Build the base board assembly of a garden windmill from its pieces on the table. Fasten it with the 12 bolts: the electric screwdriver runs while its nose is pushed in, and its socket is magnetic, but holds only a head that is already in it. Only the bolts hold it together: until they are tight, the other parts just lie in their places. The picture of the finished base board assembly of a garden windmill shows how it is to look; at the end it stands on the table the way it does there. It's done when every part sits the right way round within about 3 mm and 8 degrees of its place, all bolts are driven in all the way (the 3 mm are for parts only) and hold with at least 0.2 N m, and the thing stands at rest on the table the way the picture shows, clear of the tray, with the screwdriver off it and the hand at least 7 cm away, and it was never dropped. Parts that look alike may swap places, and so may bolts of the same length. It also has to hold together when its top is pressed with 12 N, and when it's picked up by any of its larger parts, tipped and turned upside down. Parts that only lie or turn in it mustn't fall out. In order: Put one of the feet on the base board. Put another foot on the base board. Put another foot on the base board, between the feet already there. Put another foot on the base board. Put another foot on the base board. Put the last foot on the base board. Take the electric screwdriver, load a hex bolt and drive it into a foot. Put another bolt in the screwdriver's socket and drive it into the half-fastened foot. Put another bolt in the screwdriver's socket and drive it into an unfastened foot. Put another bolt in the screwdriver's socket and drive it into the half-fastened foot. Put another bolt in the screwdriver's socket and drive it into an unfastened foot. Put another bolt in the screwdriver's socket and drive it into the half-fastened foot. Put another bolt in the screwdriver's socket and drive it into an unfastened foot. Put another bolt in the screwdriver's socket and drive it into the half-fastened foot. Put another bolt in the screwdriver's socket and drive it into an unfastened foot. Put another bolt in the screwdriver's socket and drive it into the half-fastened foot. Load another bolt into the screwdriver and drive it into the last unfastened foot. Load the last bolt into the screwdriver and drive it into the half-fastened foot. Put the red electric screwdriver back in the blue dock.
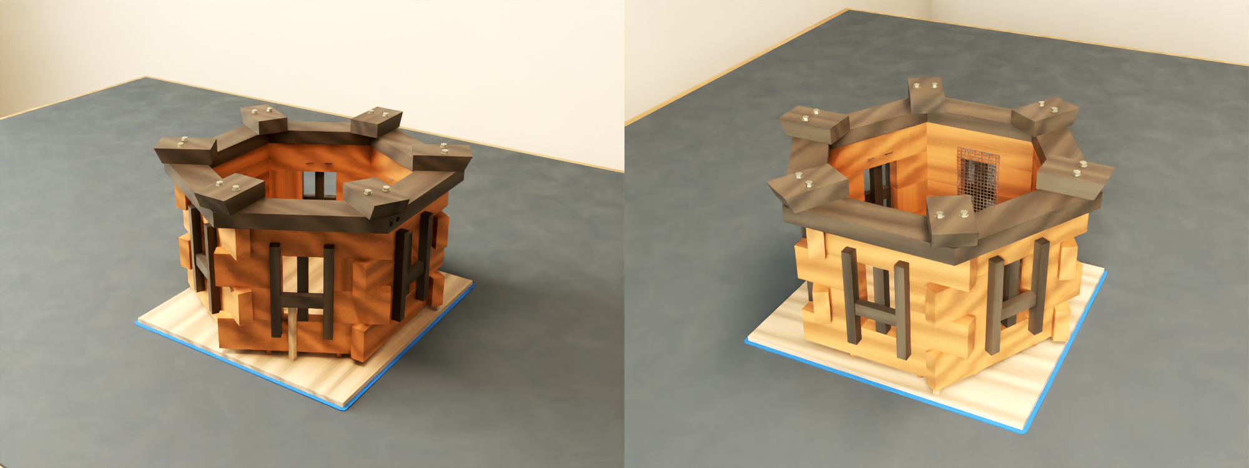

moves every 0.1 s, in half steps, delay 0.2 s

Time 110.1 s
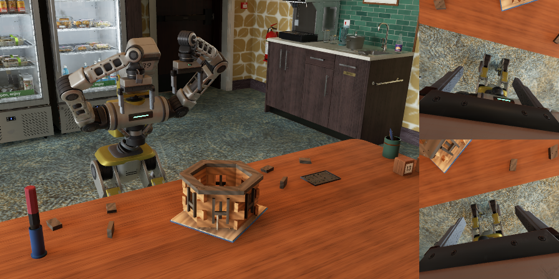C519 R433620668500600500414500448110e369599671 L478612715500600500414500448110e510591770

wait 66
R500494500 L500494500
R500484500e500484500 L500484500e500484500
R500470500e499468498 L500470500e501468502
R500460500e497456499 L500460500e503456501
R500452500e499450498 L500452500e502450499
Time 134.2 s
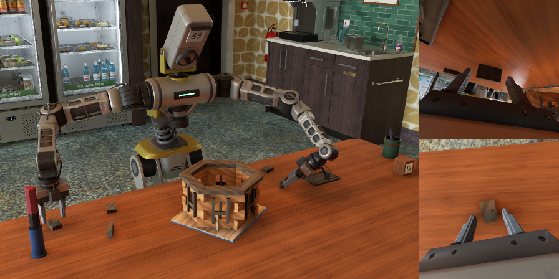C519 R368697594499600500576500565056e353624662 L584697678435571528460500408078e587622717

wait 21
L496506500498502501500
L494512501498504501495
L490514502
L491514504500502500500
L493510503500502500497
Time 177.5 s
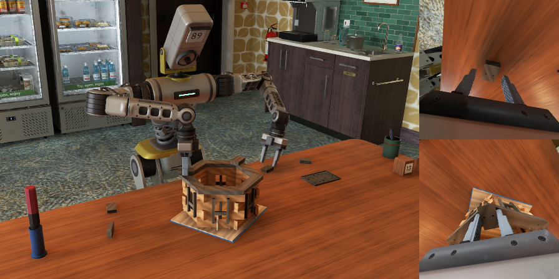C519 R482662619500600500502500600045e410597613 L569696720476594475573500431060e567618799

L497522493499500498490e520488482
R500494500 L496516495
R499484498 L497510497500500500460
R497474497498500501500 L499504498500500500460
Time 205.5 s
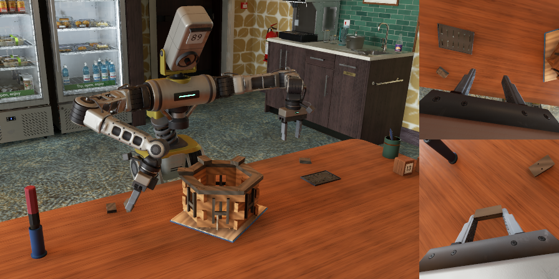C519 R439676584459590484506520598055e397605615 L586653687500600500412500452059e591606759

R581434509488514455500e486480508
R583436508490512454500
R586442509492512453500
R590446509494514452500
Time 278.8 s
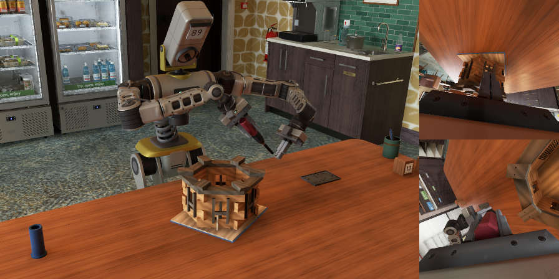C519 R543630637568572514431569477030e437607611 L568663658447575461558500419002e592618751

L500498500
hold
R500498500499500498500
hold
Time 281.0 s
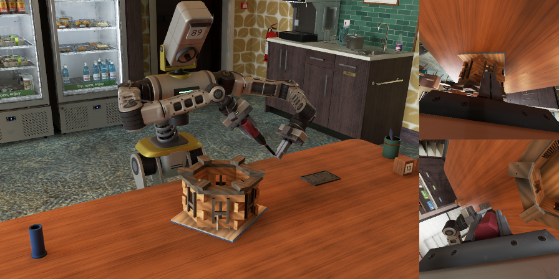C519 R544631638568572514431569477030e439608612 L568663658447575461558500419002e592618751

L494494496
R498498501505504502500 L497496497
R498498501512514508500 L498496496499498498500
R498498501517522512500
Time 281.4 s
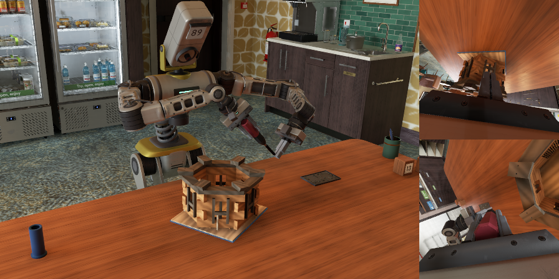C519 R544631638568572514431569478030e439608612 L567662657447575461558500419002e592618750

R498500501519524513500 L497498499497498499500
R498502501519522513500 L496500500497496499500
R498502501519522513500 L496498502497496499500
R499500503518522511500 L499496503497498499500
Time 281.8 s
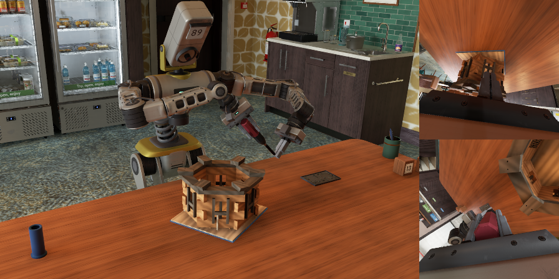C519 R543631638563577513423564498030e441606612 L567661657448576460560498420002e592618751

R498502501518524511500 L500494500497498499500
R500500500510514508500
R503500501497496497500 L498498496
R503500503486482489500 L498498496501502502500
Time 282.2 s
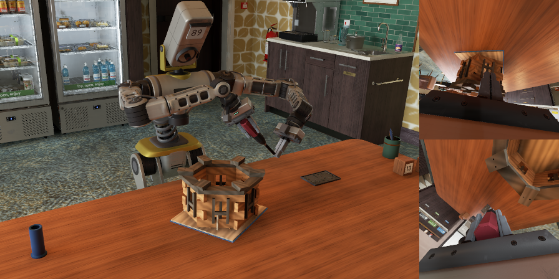C519 R543631638558580513419555519030e443605613 L567661657450576458561496421002e591618752

R503500501483476486500 L497498499502504504500
R503498501480474485500
R503500501480476485500 L497498499501502502500
R501500502482476484500 L497498499501504502500
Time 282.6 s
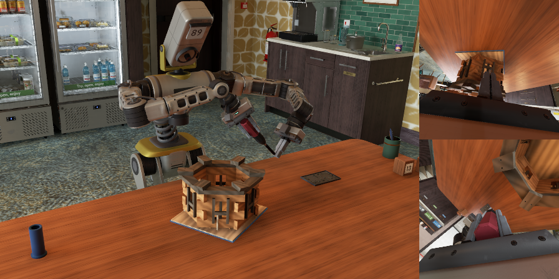C519 R543631637562578513422562503030e442606612 L567661657449576459560498420002e592618751

R503500501482476484500 L499498498502504504500
R503498503480476485500 L499498498
R503498503481476487500 L497498499501502502500
R502500504481476487500 L497498499501504502500
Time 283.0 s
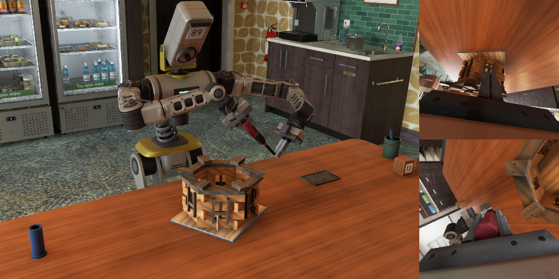C519 R544631637568572514430569480030e439608612 L567661657447576461559500419002e592618750

R501500502482476484500 L499498498501504502500
R503500501482476484500 L499498498502502504500
R503498503481476487500 L497498499503502503500
R502498504481476487500 L497498499501504502500
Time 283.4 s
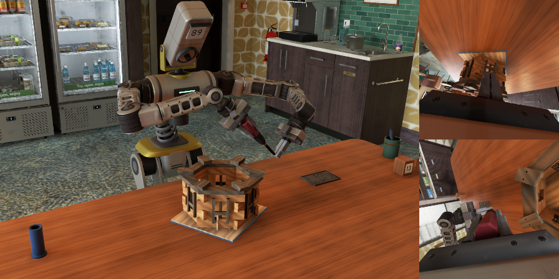C519 R544631638572567516443571459030e437610611 L567661657446576463557501418002e592618749

R502498504482476484500 L497498499501504502500
R502498504482476484500
R502498504483478486500 L499498498501502502500
R502500504483478486500 L500498500502504504500
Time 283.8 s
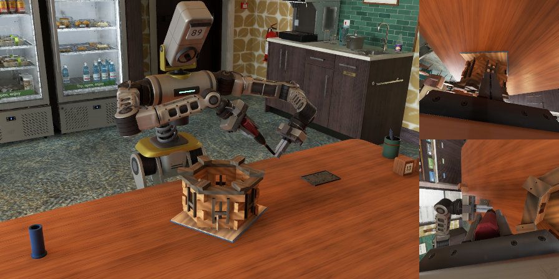C519 R544630638576562520460569439030e435613611 L567661657444576466555503417002e592619748

R501500502481476487500
R503498501483480488500 L497498499501502502500
hold
hold
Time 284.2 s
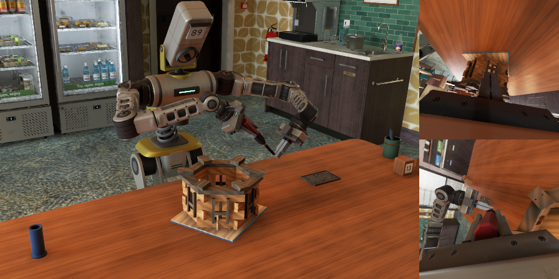C519 R544630638578558525478562425030e433616611 L567661657443575468554505416002e592619747

hold
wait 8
R501498502495492494500
R502498504485482487500
R502498504482476484500
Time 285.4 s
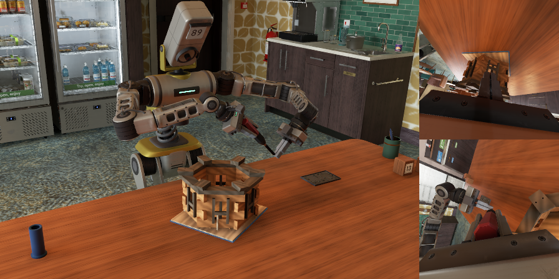C519 R544630638578557525481560422030e433616611 L567661657442575468554505416002e592619746

R502498504482474484500
R502498504481474482500
R500498504479474483500
R500498504486482489500
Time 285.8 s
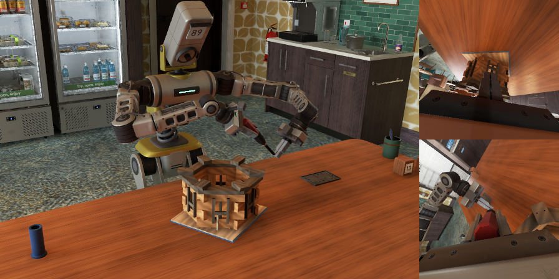C519 R544630639579553532502549413030e432619611 L567661657442575468554505416002e592619746

R501500502
hold
hold
hold
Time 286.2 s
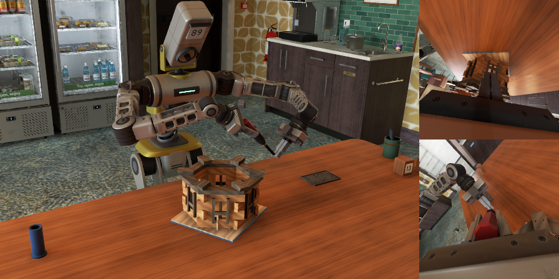C519 R544630639578551536515541410030e432621612 L567661657442575468554505416002e592619746

L500500500
L503504503
R501500502503502501500 L507506506
R500498500509512505500 L507506506
R499496498516520510500
R499498498519524513500
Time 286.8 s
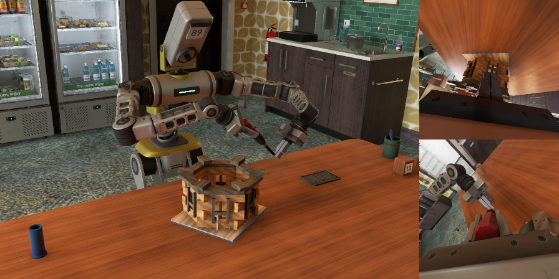C519 R544630639578551536514542410030e432621612 L567662657442575468553505416002e592619747

R499500498519524513500
R501500497519524513500
R498498496520524515500
R499498498519522513500
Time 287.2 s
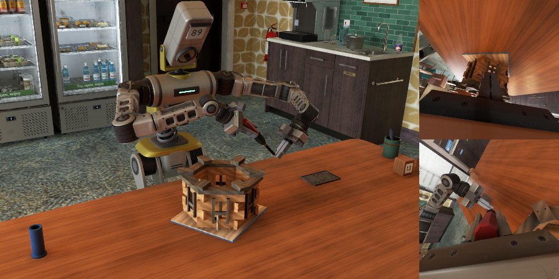C519 R544630639579554529495554416030e432618611 L568662658442575468553505416002e592619747

R499500498519522513500
R499500498519524513500
R499498498519524513500
R498500501521524512500
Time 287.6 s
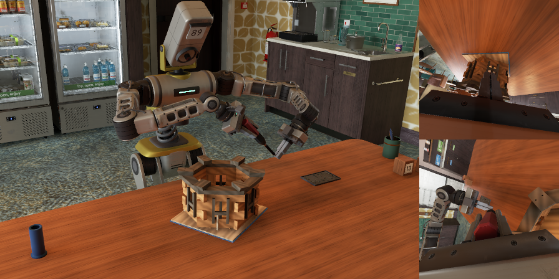C519 R544630638577559524474564427030e433616611 L568662658442575468553505416002e592619747

R497500499519524513500
R497500499519524513500
R499500498519524513500
R499500498519524513500
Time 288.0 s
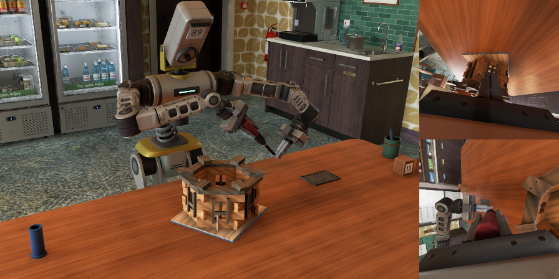C519 R544631638575564518455570444030e435613611 L568662658442575468553505416002e592619747

R499498498519522513500
R498498501519522513500
R498500501518522511500
R498500501512514508500
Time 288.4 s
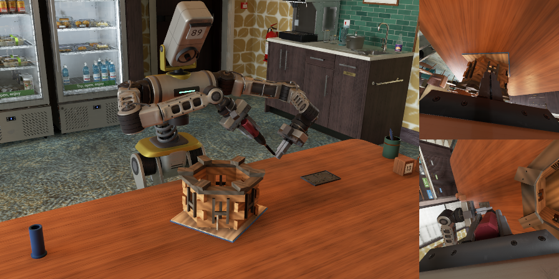C519 R544631638571569515439571464030e437611611 L568662658442575468553505416002e592619747

hold
hold
hold
hold
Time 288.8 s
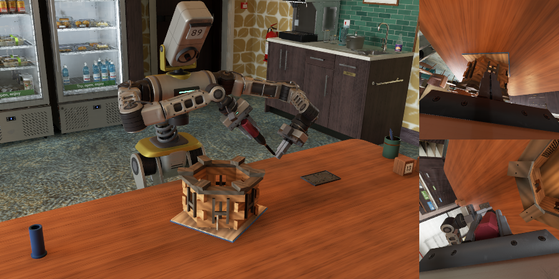C519 R544631638568572514431569478030e439609612 L568662658442575468553505416002e592619747

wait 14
L497498499
L497496497
L497496497
R500498500503504503500 L498496496
R499498498510514508500e505486502 L498496496499498498500
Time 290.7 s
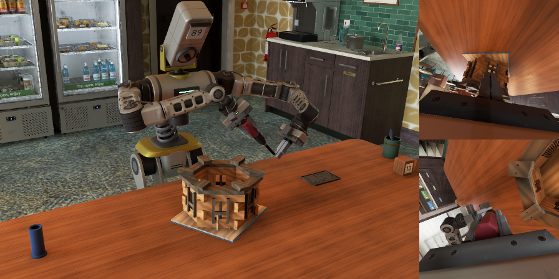C519 R544631638568572514431569478030e439609612 L567662657442575468554505416002e592619747

R497500499517520512500 Le501498502
R498502501518522511500e510488502 L496500500497498499500
R500502500519524513500 L496500502497498499500
R499496503519524513500 L496494502497498499500
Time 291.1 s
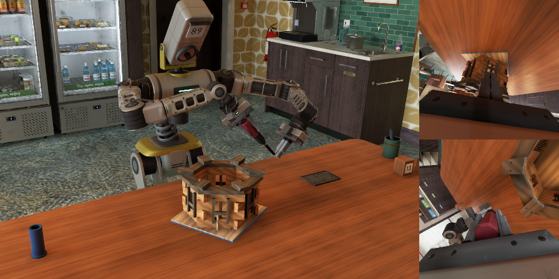C519 R543632638564576513425565492030e440608612 L567662657443576467554504416002e592618746

R497502503519522513500 L497498503497498499500
R498502501518522511500 L502494499497496499500
R498502501512514508500
R501500502497496497500 L499498498500500500500
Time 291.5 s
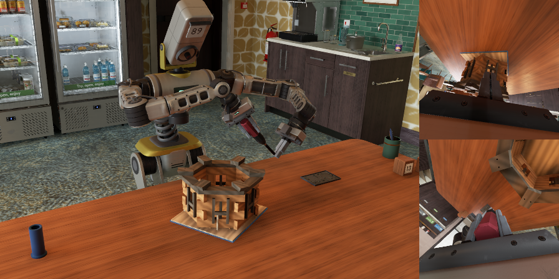C519 R543631638559580514419557515030e443605613 L567661657445576465556502417002e592618748

R503500501484482490500 L498500496501502502500
R503498501483476486500 L497500497502504504500
R503498501482476484500 L497498499
R503496501482476484500 L500500500501502502500
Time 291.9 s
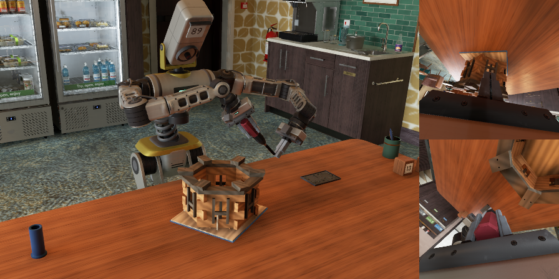C519 R543632638560579513420560509030e443605613 L567661657444575465556503417002e592618748

R503496501483476486500 L498500501503502501500
R503496501483476486500 L498500501503504501500
R501496502482476484500
R501496502482478484500 L500500500502502504500
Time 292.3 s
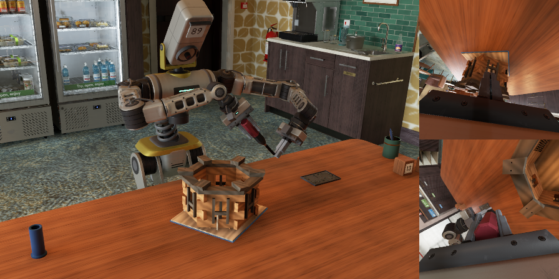C519 R544631638566574513427567485030e440607612 L567661657443576467554505416001e592618747

R501496502483478486500 L500500500503502503500
R503496501483476486500 L500500500503502501500
R501498502484476485500 L500500500501502502500
R501496502484478485500 L498500501501504502500
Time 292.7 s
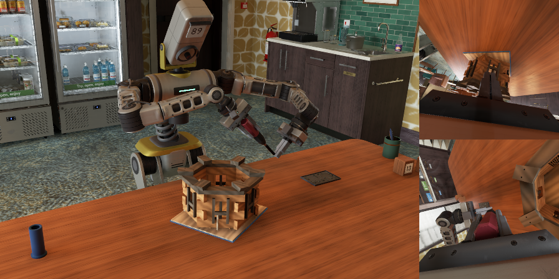C519 R544631638571569515439570463030e438609611 L567661657441575470553507415001e592618745

R501496502483476486500 L499500498503504501500
R501496502483476486500 L499500498503502501500
R501498502484478485500 L500500500503502501500
R500496504483476486500 L500500500501502502500
